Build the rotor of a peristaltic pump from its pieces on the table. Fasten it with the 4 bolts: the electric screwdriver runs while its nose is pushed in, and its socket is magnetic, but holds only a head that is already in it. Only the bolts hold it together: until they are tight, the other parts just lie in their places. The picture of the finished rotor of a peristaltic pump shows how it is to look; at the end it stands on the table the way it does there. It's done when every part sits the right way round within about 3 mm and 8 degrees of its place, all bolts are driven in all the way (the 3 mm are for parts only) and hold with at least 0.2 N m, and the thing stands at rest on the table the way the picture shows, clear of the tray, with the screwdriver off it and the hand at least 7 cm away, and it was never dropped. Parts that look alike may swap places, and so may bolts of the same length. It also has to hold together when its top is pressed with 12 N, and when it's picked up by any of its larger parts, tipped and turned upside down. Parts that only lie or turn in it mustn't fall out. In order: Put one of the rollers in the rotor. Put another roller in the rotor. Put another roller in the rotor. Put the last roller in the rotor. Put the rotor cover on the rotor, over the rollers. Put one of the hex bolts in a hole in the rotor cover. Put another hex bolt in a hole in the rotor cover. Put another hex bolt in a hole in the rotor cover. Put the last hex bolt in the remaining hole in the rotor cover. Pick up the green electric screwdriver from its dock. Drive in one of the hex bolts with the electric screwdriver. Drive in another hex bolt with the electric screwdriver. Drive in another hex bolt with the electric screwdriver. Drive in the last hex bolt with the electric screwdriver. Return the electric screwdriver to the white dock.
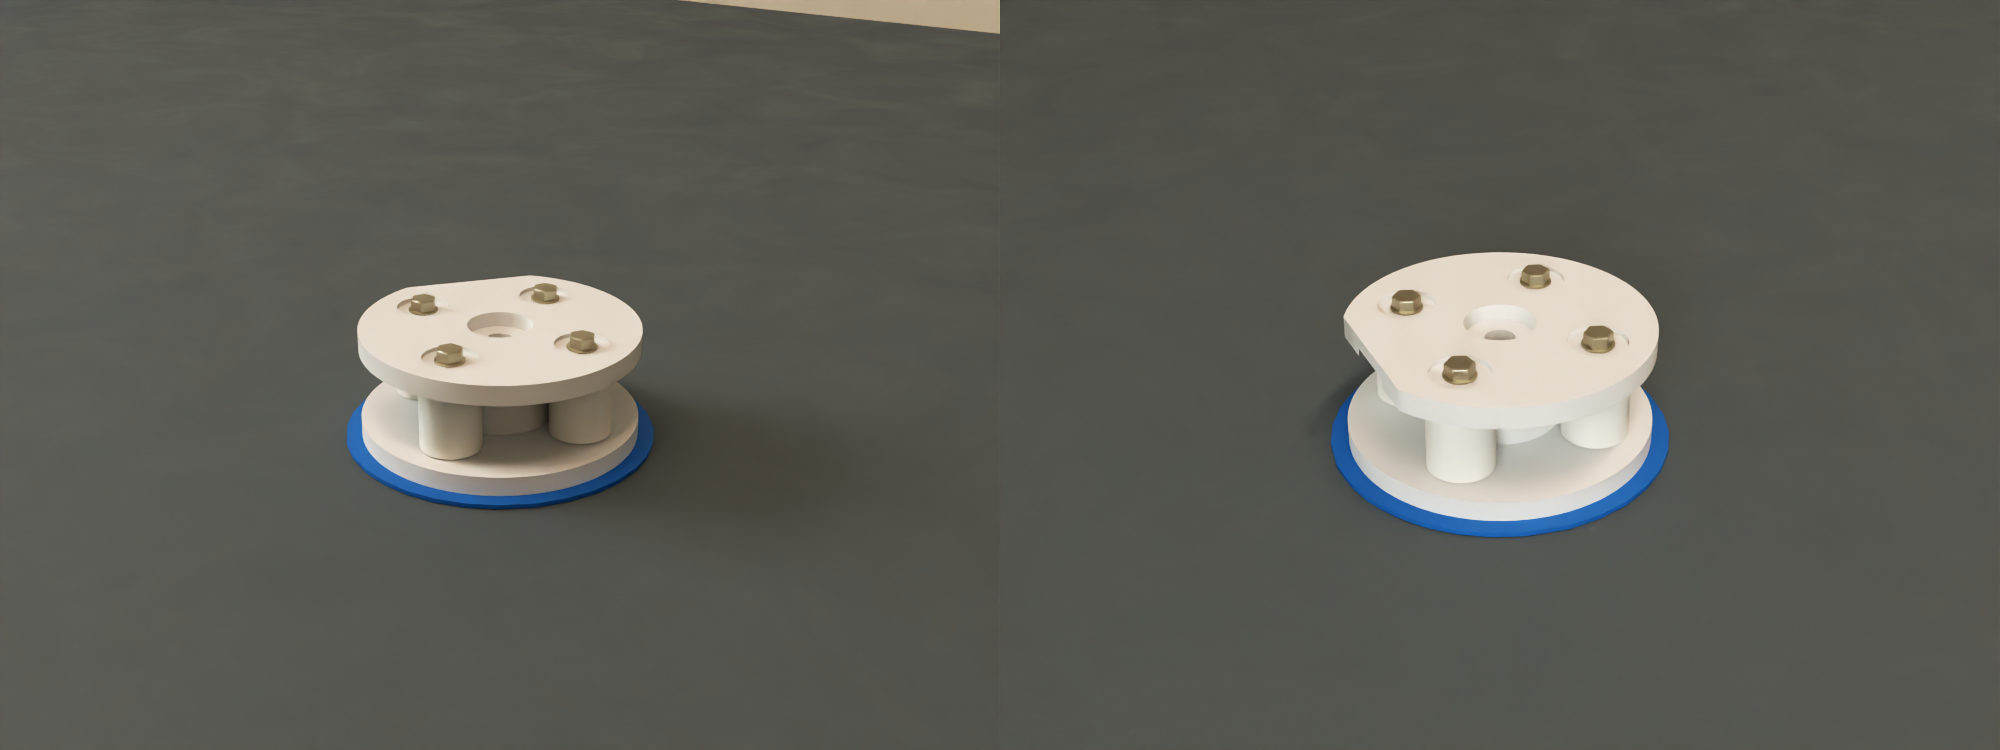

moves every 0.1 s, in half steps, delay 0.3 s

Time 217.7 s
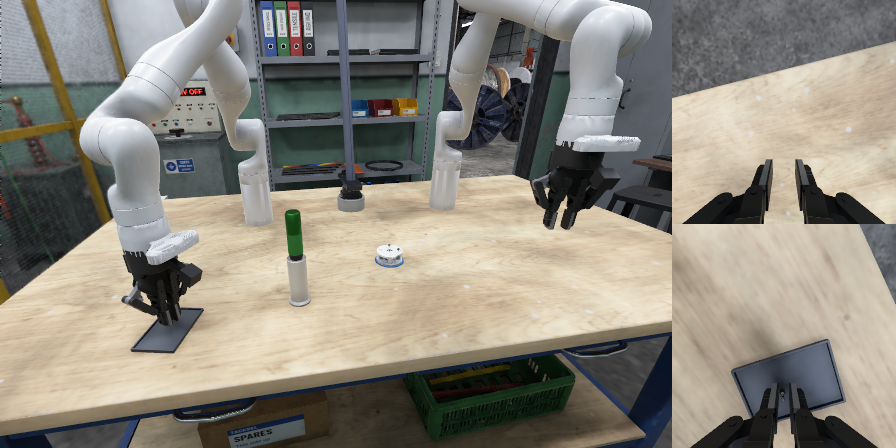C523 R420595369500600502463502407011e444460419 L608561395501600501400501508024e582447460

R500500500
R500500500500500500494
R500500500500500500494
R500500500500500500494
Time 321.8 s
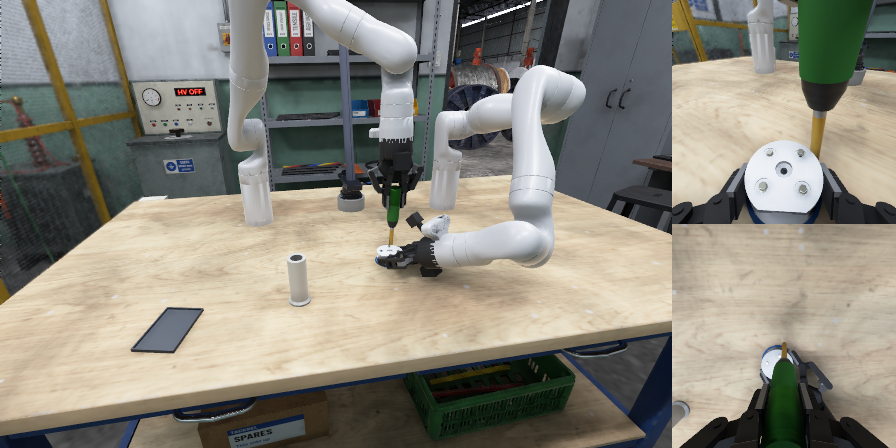C523 R535563432501600500599499517030e463447439 L534599428436543564571501571065e606505422

Re507510490
hold
R491516502
hold
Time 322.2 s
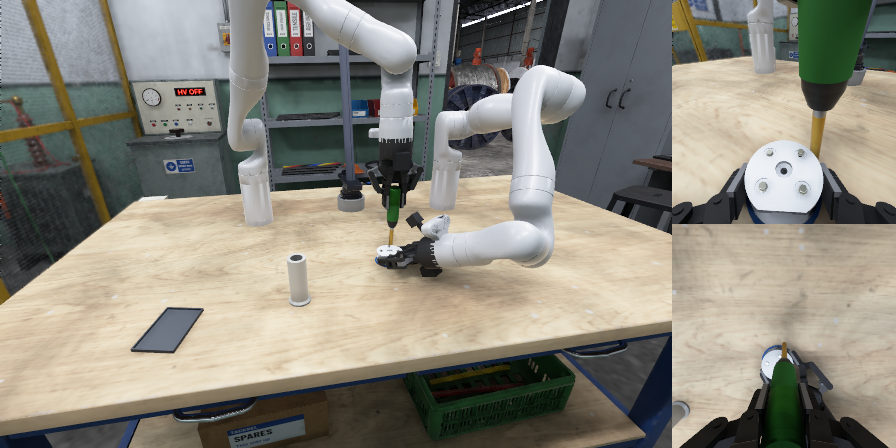C523 R534563432501600500599499517030e463447439 L534599428436543564571501571065e606505422

hold
R489518503
hold
hold
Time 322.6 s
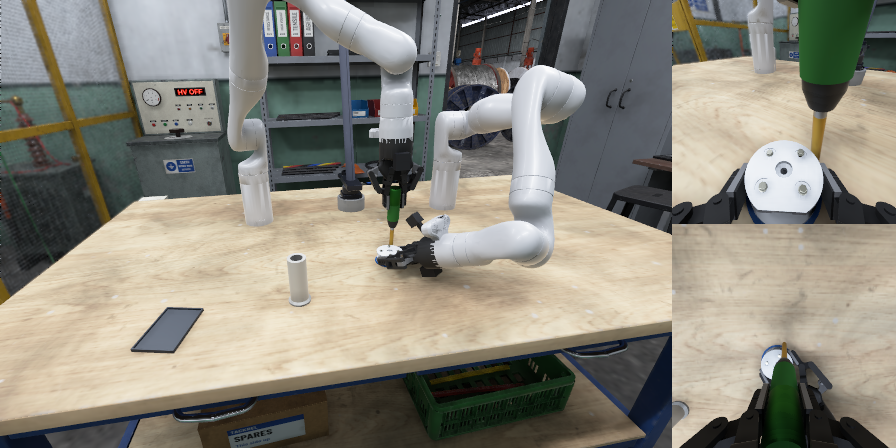C523 R535563432501600500599499517030e463448439 L534599428436543564571501571065e606505422

hold
R489520503
hold
hold
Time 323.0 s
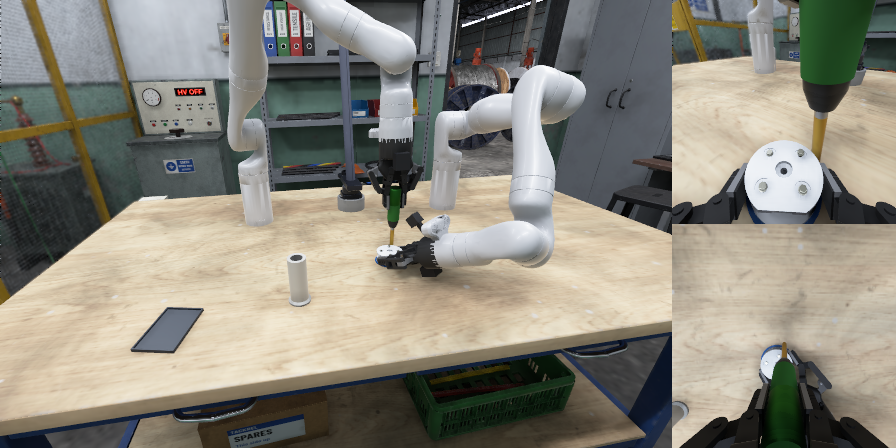C523 R535563432501600500599499517030e462447439 L534599428436543564571501571065e606505422

R487520502
hold
hold
hold
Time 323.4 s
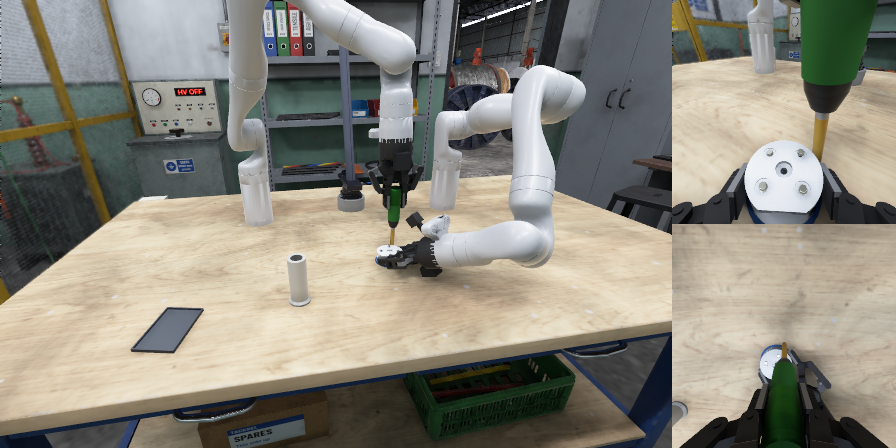C523 R535563432502600500599498517030e462447439 L534599428436543564571501571065e606505422

hold
R487518502
hold
hold
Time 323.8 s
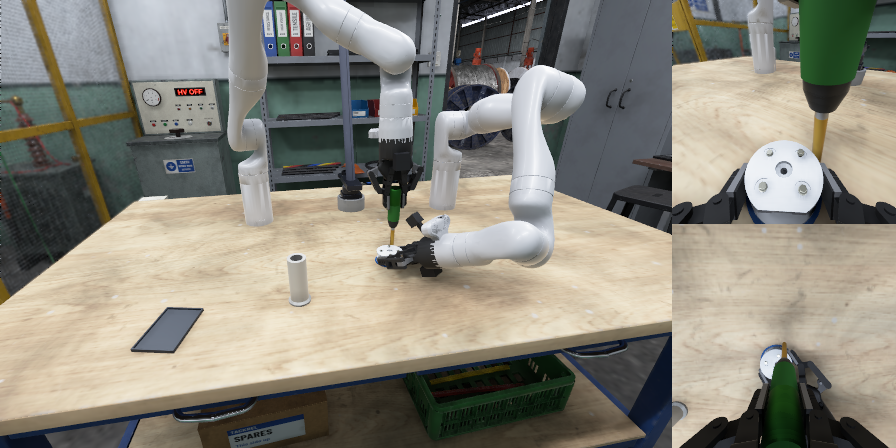C523 R535563432502600500599498517030e462447438 L534599428436543564571501571065e606505422

hold
hold
hold
R489518503
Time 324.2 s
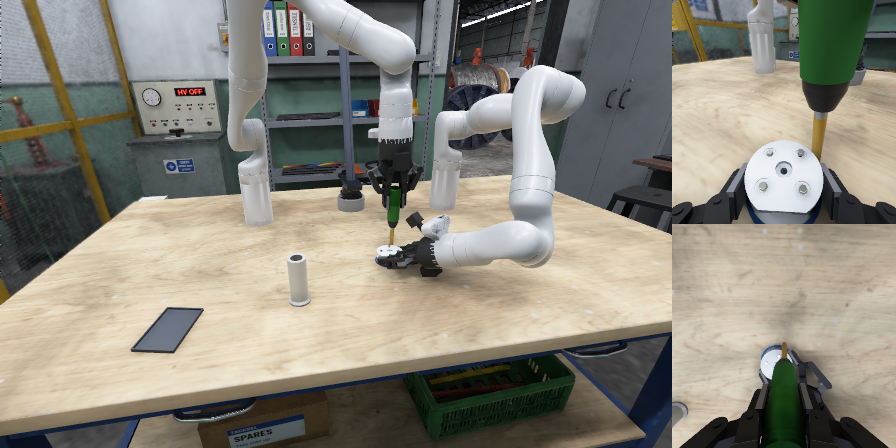C523 R535563432502600500599498517030e462448438 L534599428436543564571501571065e606505422

hold
hold
hold
hold
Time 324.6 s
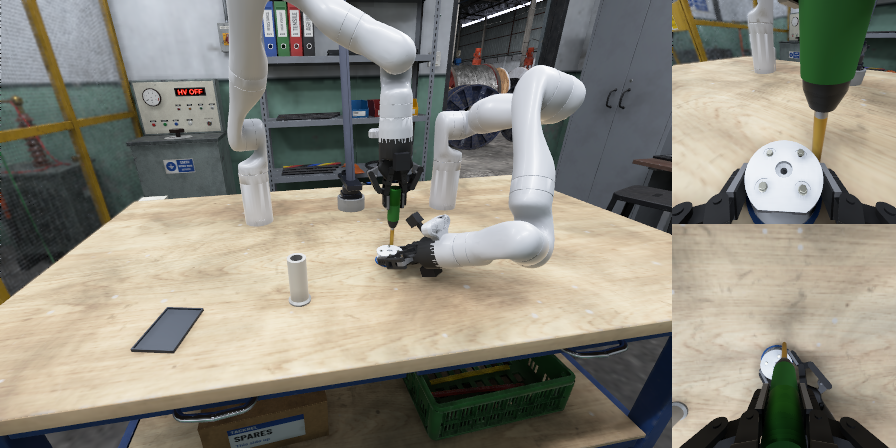C523 R535563432502600500599498517030e462448438 L534599428436543564571501571065e606505422

R489516503
hold
hold
R489518501
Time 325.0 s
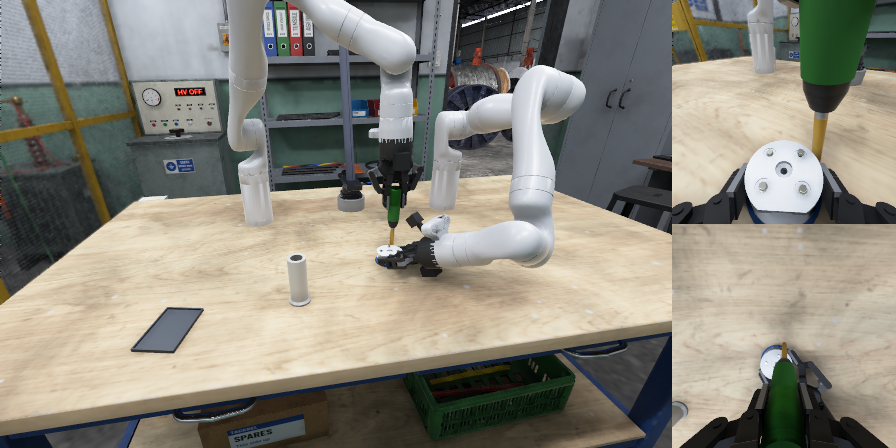C523 R535563432501600500599499517030e462448439 L534599428436543564571501571065e606505422

hold
hold
R489518503
hold
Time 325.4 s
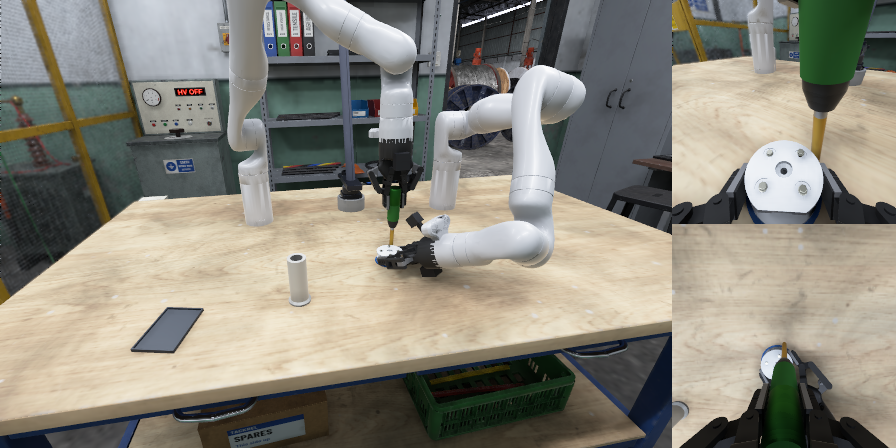C523 R535563432501600500599499517030e463448439 L534599428436543564571501571065e606505422

hold
hold
R489516503
hold
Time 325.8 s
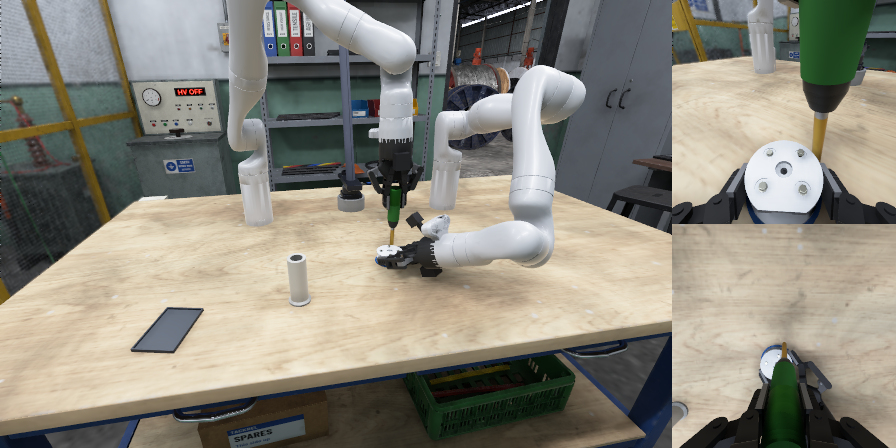C523 R535563432501600500599499517030e462448439 L534599428436543564571501571065e606505422

hold
hold
hold
hold
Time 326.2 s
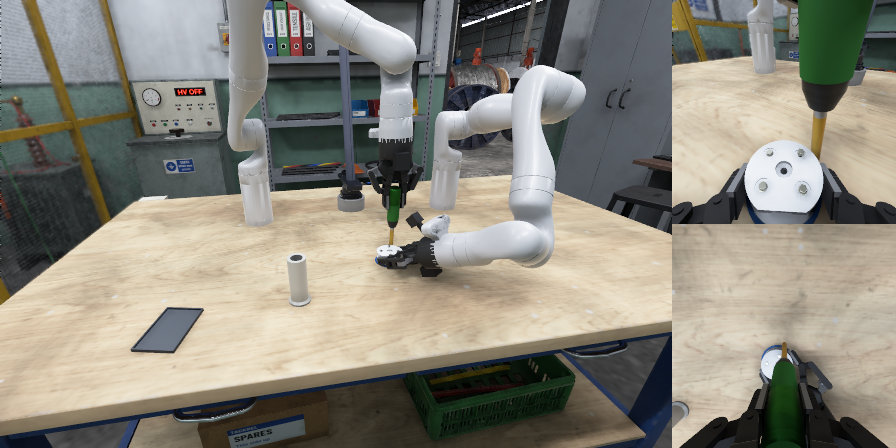C523 R535563432501600500599499517030e462448439 L534599428436543564571501571065e606505422

hold
hold
hold
hold
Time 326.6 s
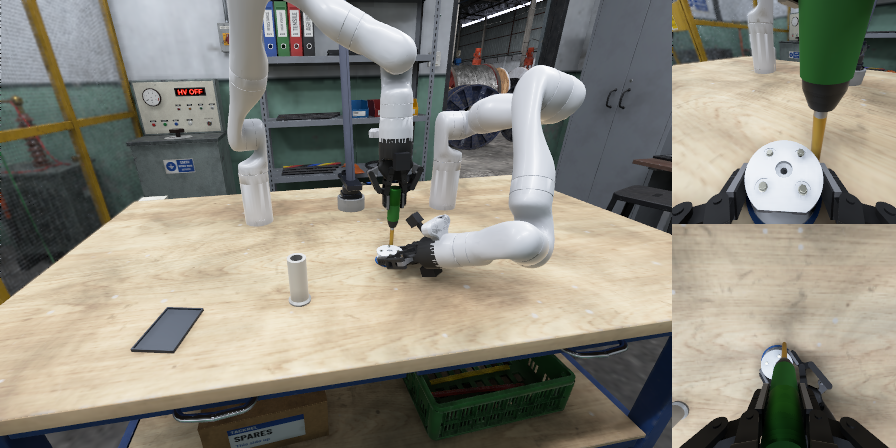C523 R535563432501600500599499517030e463448439 L534599428436543564571501571065e606505422

hold
hold
hold
hold
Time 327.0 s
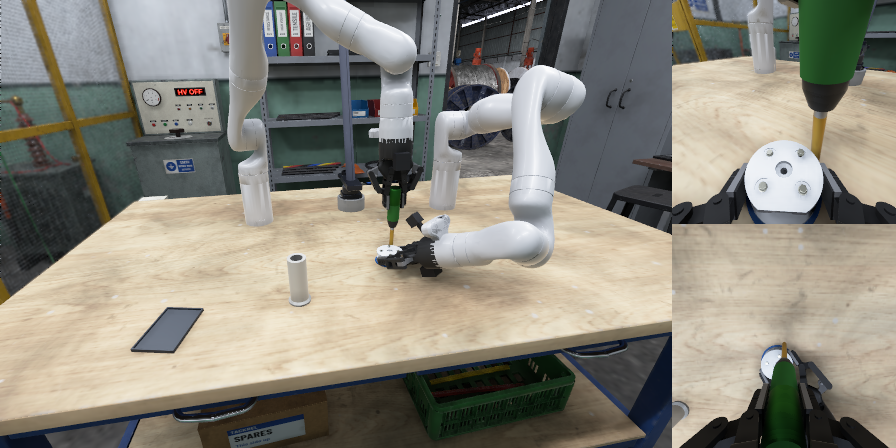C523 R535563432501600500599499517030e463448439 L534599428436543564571501571065e606505422

hold
hold
hold
hold
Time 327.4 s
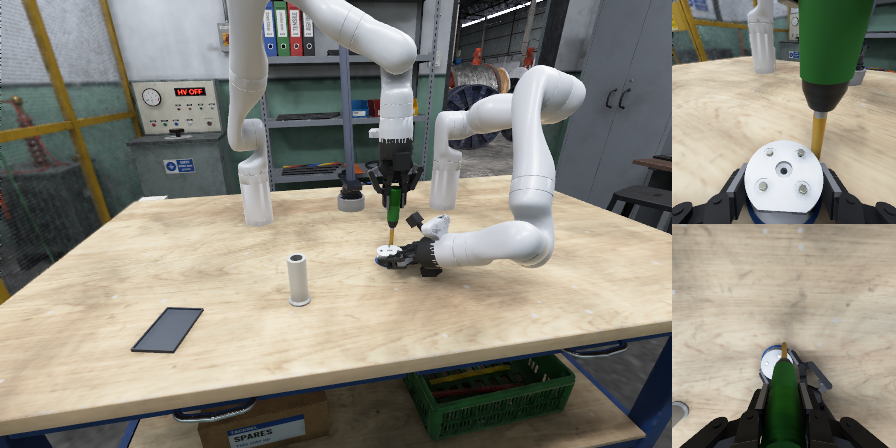C523 R535563432501600500599499517030e463448439 L534599428436543564571501571065e606505422

hold
R489518501
hold
hold
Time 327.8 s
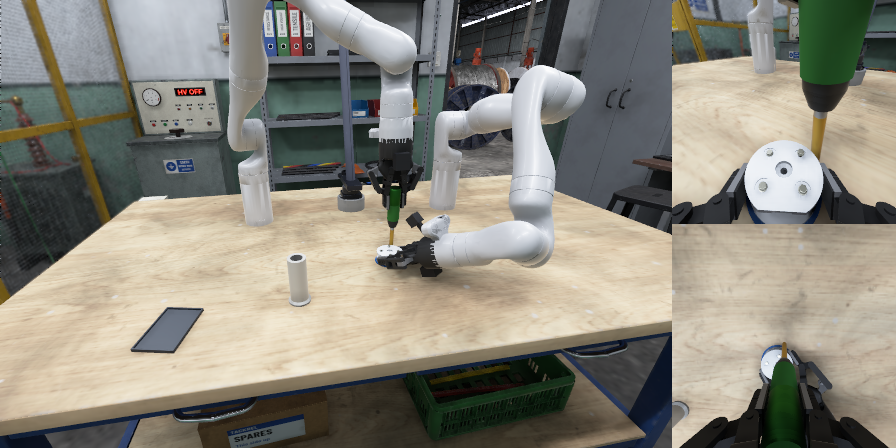C523 R535563432501600500599499517030e463448439 L534599428436543564571501571065e606505422

hold
R489516503
hold
hold
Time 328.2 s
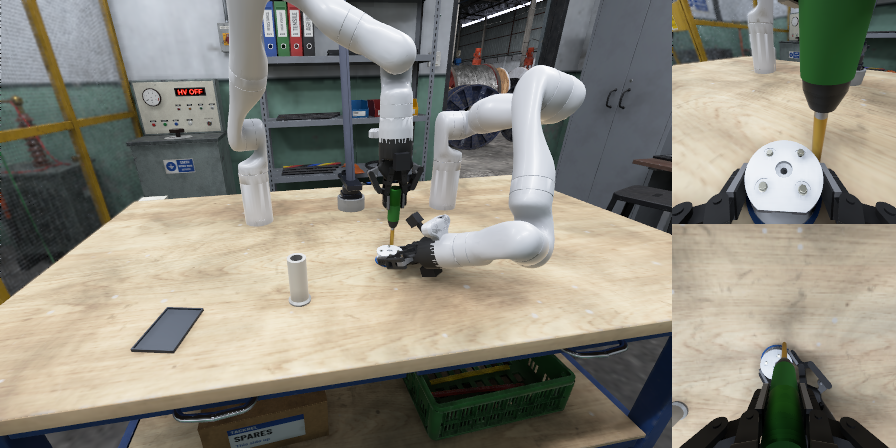C523 R535563432502600500599498517030e462448438 L534599428436543564571501571065e606505422

hold
R489518503
hold
hold
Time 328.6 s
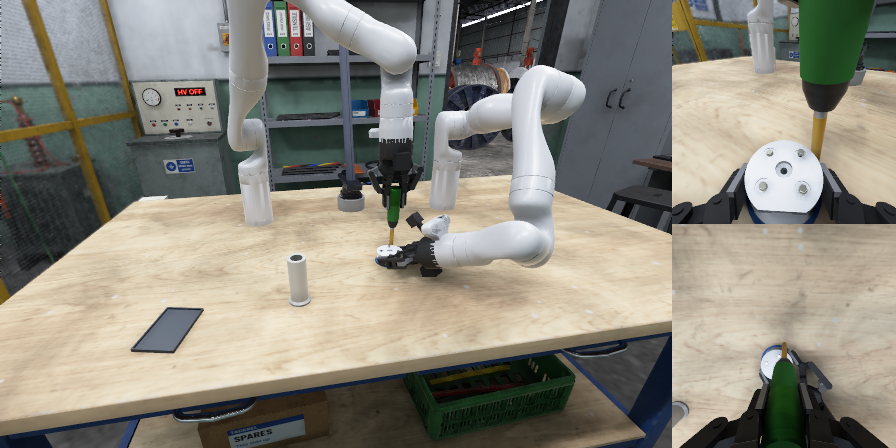C523 R535563432501600500599499517030e463448439 L534599428436543564571501571065e606505422

R489516501
hold
hold
R489516503
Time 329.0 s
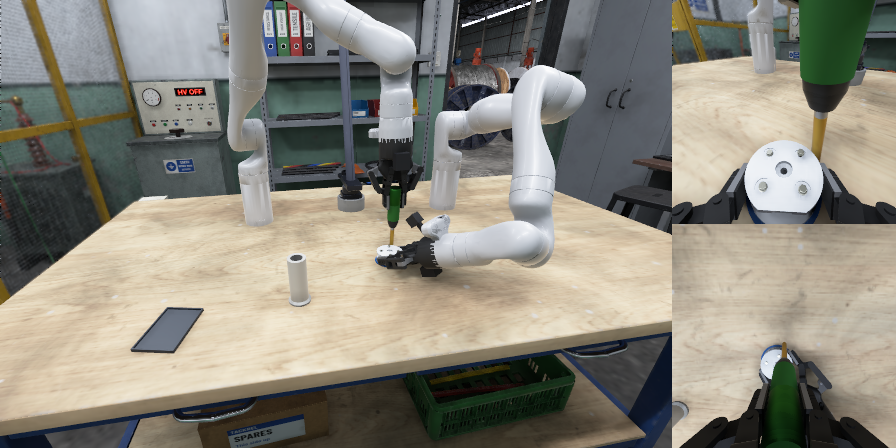C523 R535563432501600500599499517030e462447439 L534599428436543564571501571065e606505422

hold
hold
hold
R490516499
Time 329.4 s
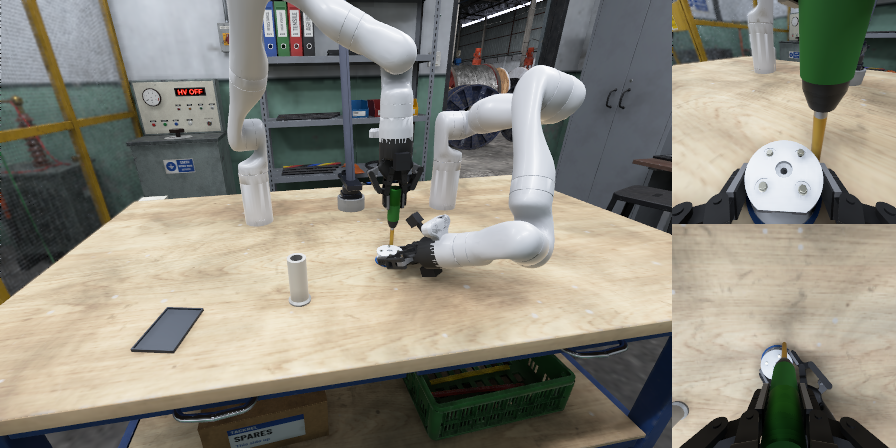C523 R535563432501600500599499517030e463448439 L534599428436543564571501571065e606505422

R490514499
R492514500
R494514500
R494514500
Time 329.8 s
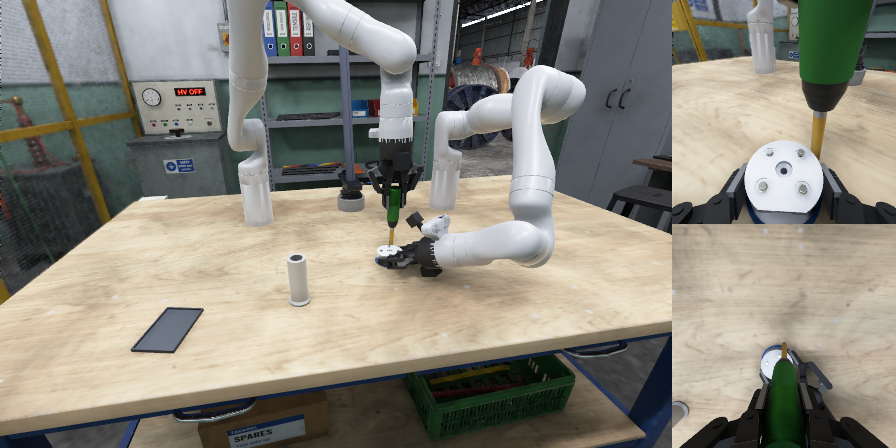C523 R535563432501600500599499517030e463448439 L534599428436543564571501571065e606505422

R493512504
R489514507
R487514509
R486514506
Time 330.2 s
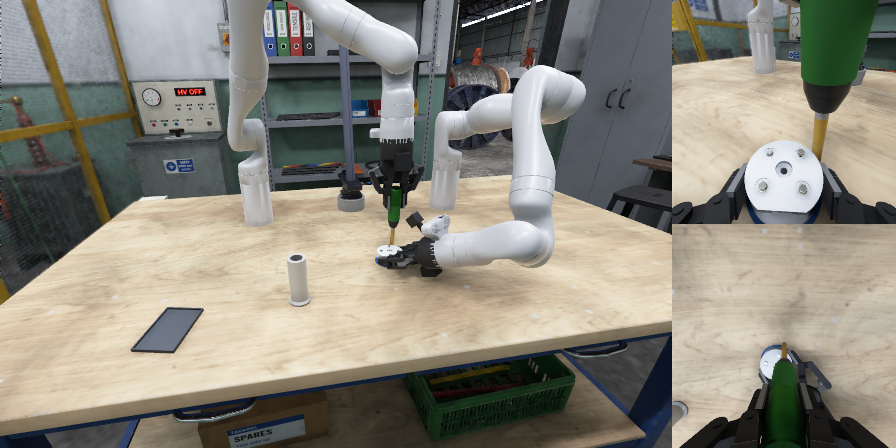C523 R535563431501600500599499517030e463448438 L534599428436543564571501571065e606505422

R486514504
R485514500
R486514498
R489514497
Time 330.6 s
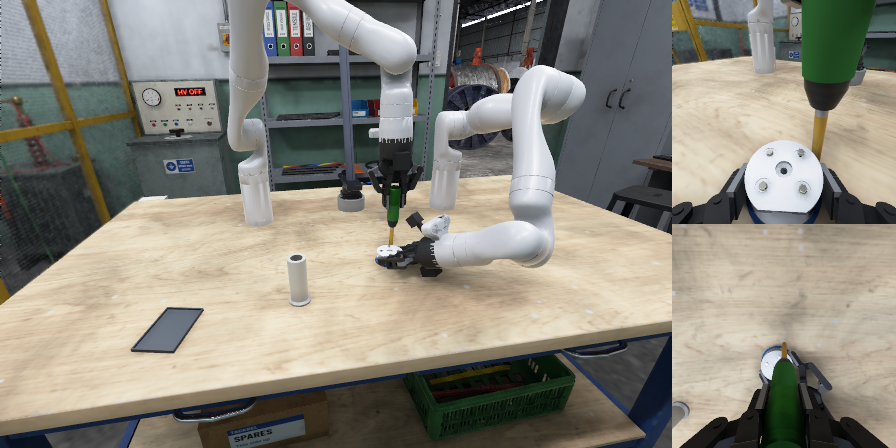C523 R535563432501600499599499517030e463447439 L534599428436543564571501571065e606505422

R490514497
R495514496
R495516496
R496516499
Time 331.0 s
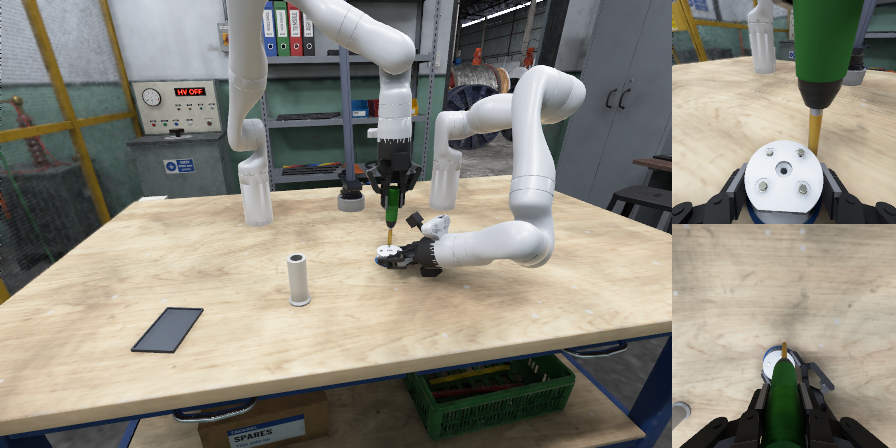C523 R534563432501600500599499517030e462447439 L534599428436543564571501571065e606505422

R493516502
R491514503
R488516505
R488516505
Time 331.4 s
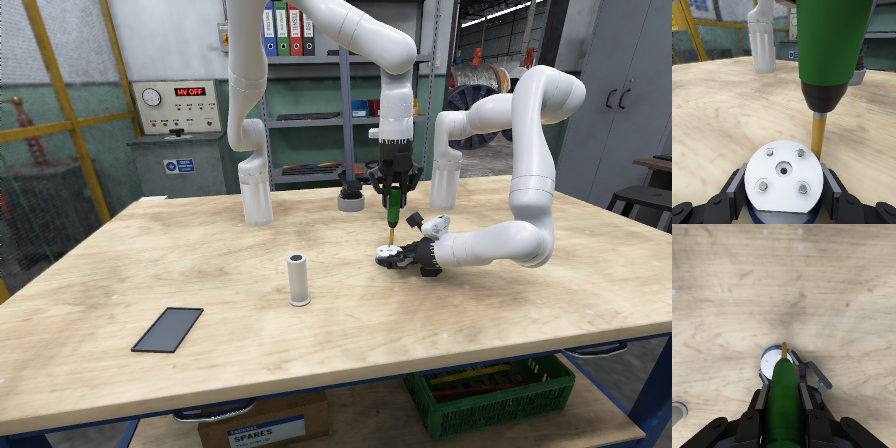C523 R535563431501600501599498517030e462448438 L534599428436543564571501571065e606505422

hold
R489514503
hold
hold
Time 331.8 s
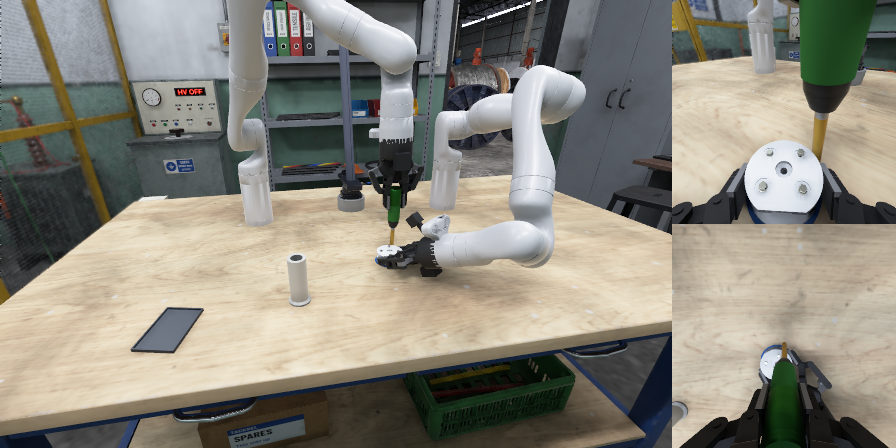C523 R535563431501600500599499517030e463448438 L534599428436543564571501571065e606505422

hold
hold
R489516503
hold
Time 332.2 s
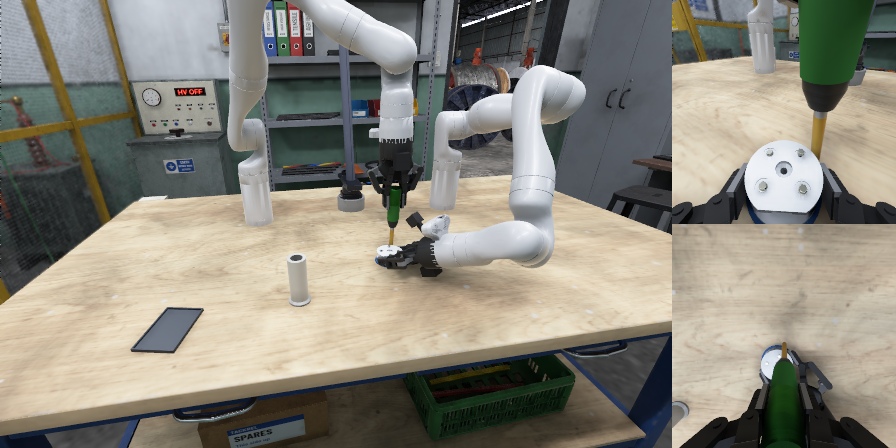C523 R535563432501600500599499517030e463448438 L534599428436543564571501571065e606505422

hold
R489518501
hold
R489520503
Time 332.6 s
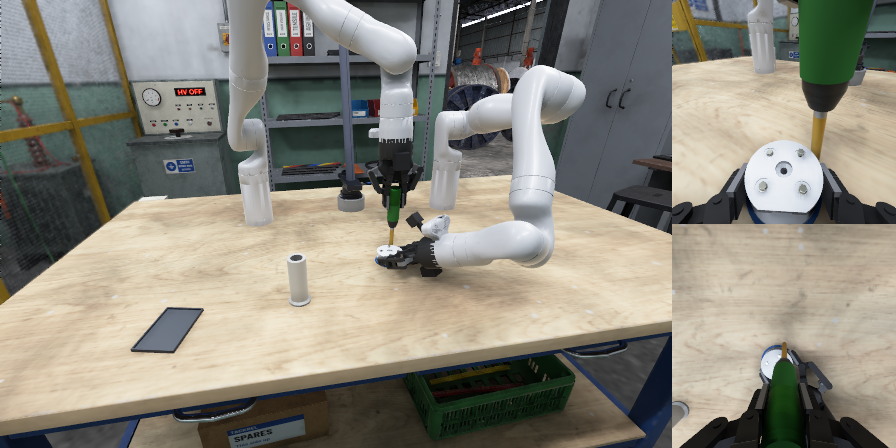C523 R535563432501600500599499517030e463448439 L534599428436543564571501571065e606505422

hold
hold
hold
hold
